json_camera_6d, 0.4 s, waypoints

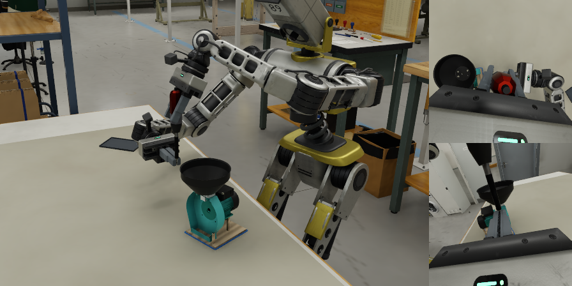R -109 49 1332, 54 40 -74, -84 20 -50, 3. L -111 -72 1269, -44 89 12, -45 -34 83, 30. Base. Camera 724, 1 -93 -38
{"right": {"position": [-0.109, 0.049, 1.332], "rotation": [0.046, -0.894, -0.445, -0.843, 0.204, -0.498], "gripper": 0.003}, "left": {"position": [-0.111, -0.072, 1.269], "rotation": [-0.776, -0.306, -0.551, -0.454, -0.336, 0.825], "gripper": 0.030}, "base": [0.000, 0.000, 0.000]}

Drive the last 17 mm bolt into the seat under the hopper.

{"right": {"position": [-0.109, 0.047, 1.331], "rotation": [-0.010, -0.934, -0.357, -0.843, 0.200, -0.499], "gripper": 0.005}, "left": {"position": [-0.112, -0.068, 1.272], "rotation": [-0.781, -0.299, -0.549, -0.453, -0.334, 0.827], "gripper": 0.000}, "base": [0.000, 0.000, 0.000]}
